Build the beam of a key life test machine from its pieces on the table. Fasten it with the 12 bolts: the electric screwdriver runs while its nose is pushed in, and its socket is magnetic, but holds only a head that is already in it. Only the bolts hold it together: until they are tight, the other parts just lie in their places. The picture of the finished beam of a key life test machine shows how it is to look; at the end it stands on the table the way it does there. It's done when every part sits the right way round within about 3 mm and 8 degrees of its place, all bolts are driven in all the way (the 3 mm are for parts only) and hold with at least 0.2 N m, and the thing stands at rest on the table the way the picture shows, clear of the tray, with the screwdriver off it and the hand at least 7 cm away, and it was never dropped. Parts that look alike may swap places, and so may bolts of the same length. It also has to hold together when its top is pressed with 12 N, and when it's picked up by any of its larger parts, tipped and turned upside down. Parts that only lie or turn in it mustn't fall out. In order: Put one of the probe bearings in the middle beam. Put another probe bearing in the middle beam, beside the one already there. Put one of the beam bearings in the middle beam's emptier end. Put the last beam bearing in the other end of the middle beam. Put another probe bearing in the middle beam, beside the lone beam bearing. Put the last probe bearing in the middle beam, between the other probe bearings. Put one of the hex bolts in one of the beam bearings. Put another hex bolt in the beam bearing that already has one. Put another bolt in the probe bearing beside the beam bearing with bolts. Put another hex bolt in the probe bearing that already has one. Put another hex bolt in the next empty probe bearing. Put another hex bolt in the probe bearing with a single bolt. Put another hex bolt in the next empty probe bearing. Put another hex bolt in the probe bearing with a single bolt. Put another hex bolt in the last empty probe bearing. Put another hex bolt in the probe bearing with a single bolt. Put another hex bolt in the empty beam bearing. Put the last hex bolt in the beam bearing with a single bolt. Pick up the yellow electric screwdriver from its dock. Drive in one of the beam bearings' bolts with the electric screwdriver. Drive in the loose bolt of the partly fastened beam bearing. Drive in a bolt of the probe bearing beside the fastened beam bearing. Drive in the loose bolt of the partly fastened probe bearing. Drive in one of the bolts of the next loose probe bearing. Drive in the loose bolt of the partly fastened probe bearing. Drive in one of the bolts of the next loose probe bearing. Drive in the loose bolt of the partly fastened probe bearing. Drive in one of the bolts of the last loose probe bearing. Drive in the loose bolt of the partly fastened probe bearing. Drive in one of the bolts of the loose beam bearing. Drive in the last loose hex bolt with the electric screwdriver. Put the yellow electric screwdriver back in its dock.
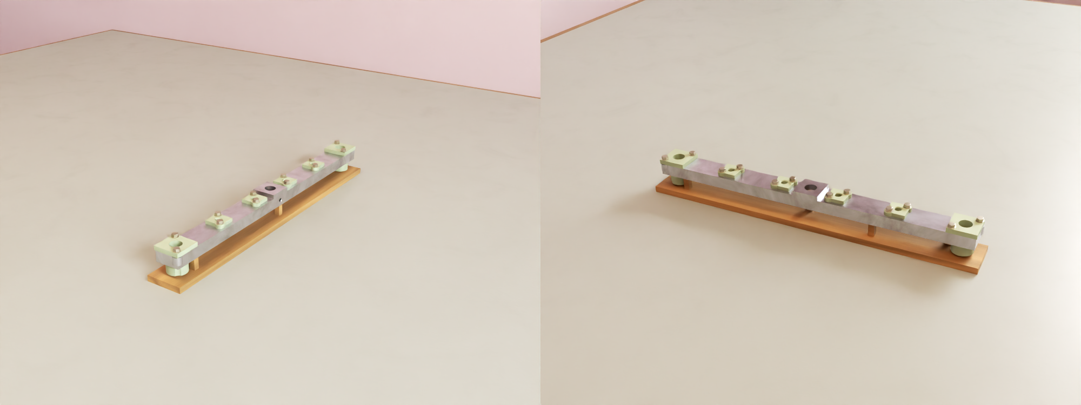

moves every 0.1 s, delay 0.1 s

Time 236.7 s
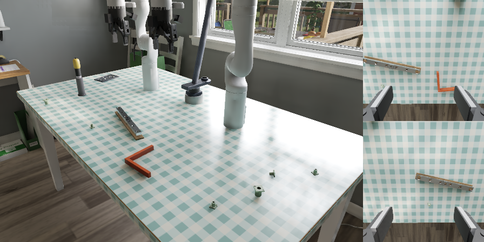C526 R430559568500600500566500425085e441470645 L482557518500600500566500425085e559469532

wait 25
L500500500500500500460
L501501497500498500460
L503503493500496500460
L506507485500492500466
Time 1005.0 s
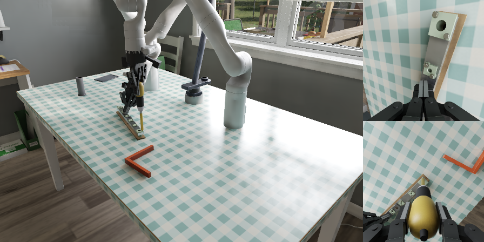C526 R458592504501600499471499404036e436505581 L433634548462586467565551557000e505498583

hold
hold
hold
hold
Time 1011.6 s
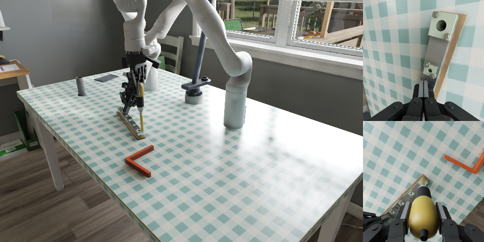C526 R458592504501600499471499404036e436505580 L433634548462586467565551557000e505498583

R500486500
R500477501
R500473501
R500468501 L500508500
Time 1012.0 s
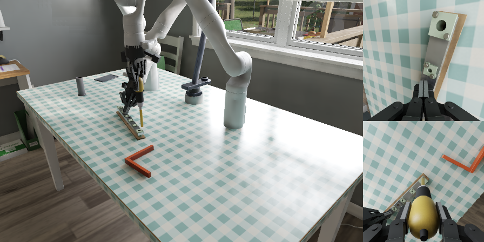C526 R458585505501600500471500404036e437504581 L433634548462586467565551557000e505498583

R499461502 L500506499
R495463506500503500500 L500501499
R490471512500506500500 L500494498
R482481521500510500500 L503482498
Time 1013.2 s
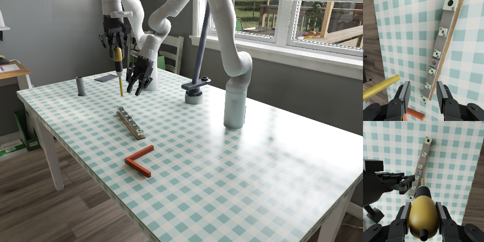C526 R431563538501600499426500433036e428480617 L448605539461586467565551557040e530477562

R467490540500519500500 L509489490
R467490540501519499500 L504495496
R467491541501518500500
R466493540501518500500 L500500500
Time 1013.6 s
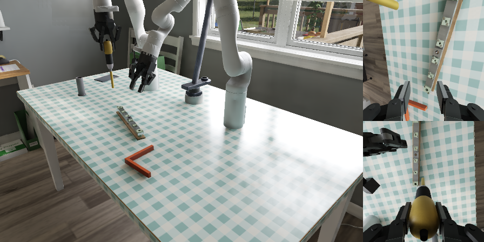C526 R417560555501600499411500455036e430474633 L450602537462586467565551557040e534475558

R466492538501518500500
R467493538501518500500
R468493538500518500500
R468493539500519500500
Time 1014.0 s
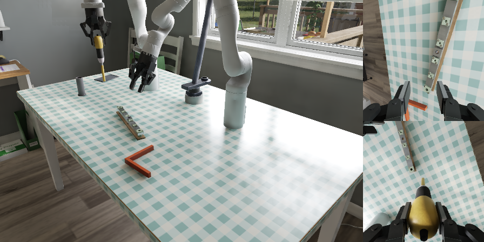C526 R403557571501600499402501481036e434471644 L450602536462586467565551557040e534475558

R468492539501519500500
R468492539501518500500
R468493538501518500500
R468495539501518500500
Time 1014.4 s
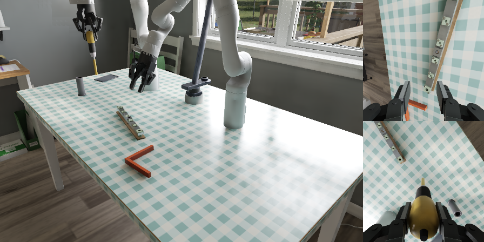C526 R389554587501600499400501508036e437470650 L450602536462586467565551557040e534475558

R469495539501518501500
R468495539500519501500
R468497539500519500500
R468498540500518500500
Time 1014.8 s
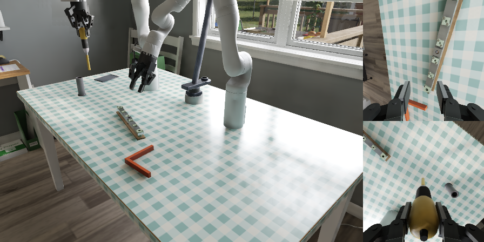C526 R376553604501600499406501535036e438470653 L450602536462586467565551557040e534475558

R468499540501518500500
R467502540501518500500
R466507538500518500500
R468513536500519501500
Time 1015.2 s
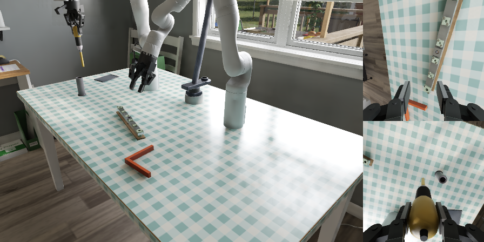C526 R362554621501600499419501558036e433470653 L450602536462586467565551557040e534475558

R472519532500518501500
R479526526500516500500
R485530518500513500500
R491533510501508501500
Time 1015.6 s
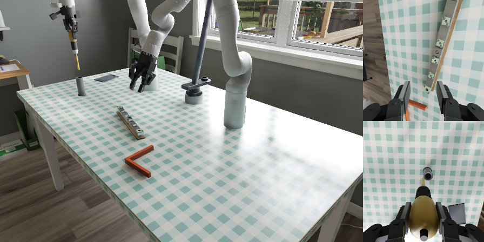C526 R352565632501600499435501576036e427472652 L450602536462586467565551557040e534475558

R496533505501504501500
R499533502
R500532501
R500533500
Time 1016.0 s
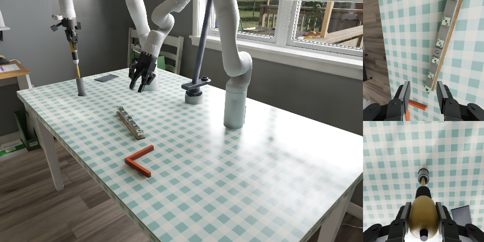C526 R351579634500600500438500578036e423473651 L450602536462586467565551557040e534475558

R500533500
R501528500
R502523500
R501516500
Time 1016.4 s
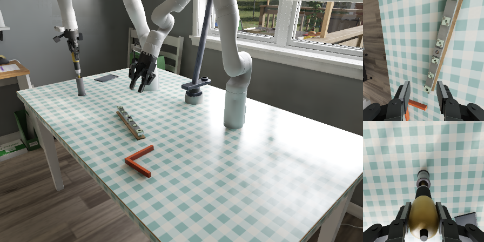C526 R351592634500600500438500578036e418474650 L450602536462586467565551557040e534475558

R500513500
R499509500
R500508500
R500505500
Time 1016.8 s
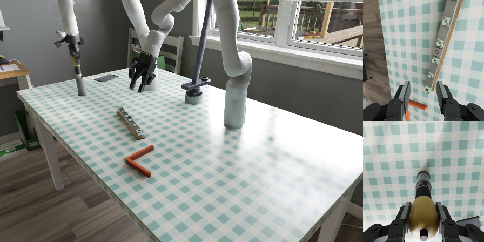C526 R351597634500600500438500578036e416475649 L450602536462586467565551557040e534475558

R500503500
hold
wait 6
R500500500
R500501500
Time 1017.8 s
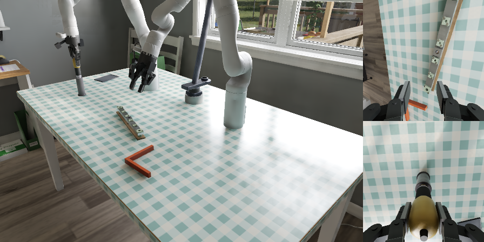C526 R351598634500600500438500578036e415475649 L450602536462586467565551557040e534475558

R500502500
R500502500
hold
hold
